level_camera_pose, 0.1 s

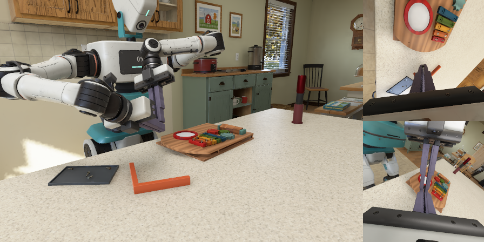R -70 191 679, 46 47 76, 88 -34 -32, 2. L -73 169 693, 13 83 -54, 89 -34 -32, 6. Base. Camera 283, 0 25 97, 100 2 0
R483548420546547576588466468002 L482542423513583446589466468006 B500500500

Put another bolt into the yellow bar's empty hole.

R483548420546547576588466468010 L482542423513583445589466468011
